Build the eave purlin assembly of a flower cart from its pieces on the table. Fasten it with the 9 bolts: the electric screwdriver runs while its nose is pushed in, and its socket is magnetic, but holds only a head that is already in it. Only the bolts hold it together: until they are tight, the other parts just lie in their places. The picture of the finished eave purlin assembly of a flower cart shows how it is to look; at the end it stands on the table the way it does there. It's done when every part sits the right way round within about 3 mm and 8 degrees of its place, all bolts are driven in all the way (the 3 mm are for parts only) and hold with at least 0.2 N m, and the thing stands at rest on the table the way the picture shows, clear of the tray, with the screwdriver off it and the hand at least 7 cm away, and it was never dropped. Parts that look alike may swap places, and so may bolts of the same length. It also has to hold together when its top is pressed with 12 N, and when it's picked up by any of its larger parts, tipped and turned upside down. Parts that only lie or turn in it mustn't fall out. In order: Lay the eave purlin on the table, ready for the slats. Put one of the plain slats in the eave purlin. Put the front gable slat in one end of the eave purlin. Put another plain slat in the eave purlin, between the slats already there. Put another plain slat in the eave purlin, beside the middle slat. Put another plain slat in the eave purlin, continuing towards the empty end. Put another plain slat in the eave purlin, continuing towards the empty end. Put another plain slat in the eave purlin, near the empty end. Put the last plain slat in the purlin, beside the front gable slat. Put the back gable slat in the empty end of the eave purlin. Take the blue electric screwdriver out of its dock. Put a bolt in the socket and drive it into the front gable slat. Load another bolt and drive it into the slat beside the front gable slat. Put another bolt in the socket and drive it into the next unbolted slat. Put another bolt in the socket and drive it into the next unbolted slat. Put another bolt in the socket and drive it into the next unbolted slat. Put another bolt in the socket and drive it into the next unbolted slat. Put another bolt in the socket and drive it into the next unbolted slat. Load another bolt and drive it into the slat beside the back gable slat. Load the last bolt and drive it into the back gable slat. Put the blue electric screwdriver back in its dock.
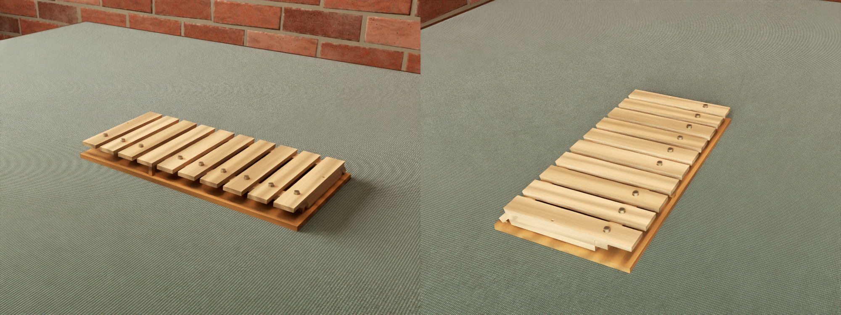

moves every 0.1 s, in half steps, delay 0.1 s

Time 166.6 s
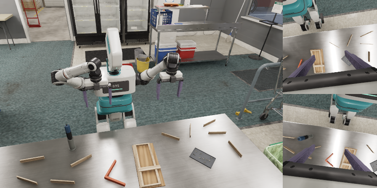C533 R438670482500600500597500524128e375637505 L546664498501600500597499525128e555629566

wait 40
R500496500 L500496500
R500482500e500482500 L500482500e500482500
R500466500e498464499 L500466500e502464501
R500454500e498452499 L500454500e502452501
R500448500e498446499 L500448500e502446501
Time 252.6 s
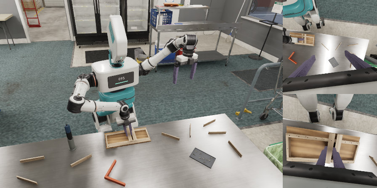C533 R483748497514599503596485524023e411655462 L570642515501600500587499549128e561607582

hold
hold
hold
hold
hold
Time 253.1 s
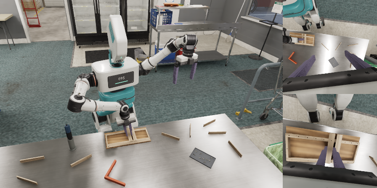C533 R483749497514599503596485524023e412654462 L570642515501600500587499549128e561607583

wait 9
R500500500500500500515
R500500500500500500509
hold
hold
hold
hold
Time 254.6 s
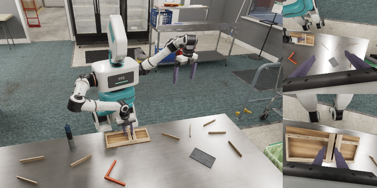C533 R483749497514599503596485524032e412654462 L570642515501600500587499549128e561607583

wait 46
R501498498
R499490497
R497480492500502500500
R489472480500508500500
R478468463502514501500
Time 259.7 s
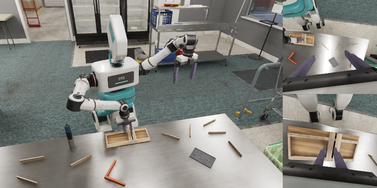C533 R483746496514599503596485524032e410653462 L570642515501600500587499549128e561607583

R467468443504522502500
R458472427503530503500
R453476418505532504500
R448480416505534504500
R443484416503536503500
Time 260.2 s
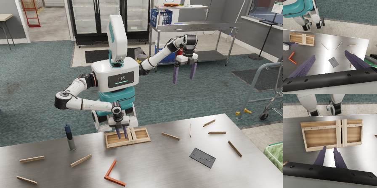C533 R472738477513599503599487498032e394650463 L570642515501600500587499549128e561607583

R437486420502536505500
R430488428502534505500e437496517
R422490436503534503500
R418494441503536503500
R415498444502536505500
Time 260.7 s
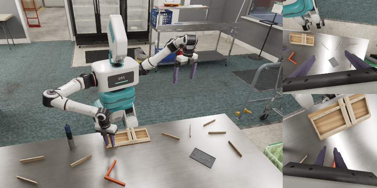C533 R453734457511599502593490465032e375650467 L570642515501600500587499549128e561607583

R415498444502536505500
R415496444503534503503
R412496445503534503500e454504529
R412496445500536504500
R412494445500536504500
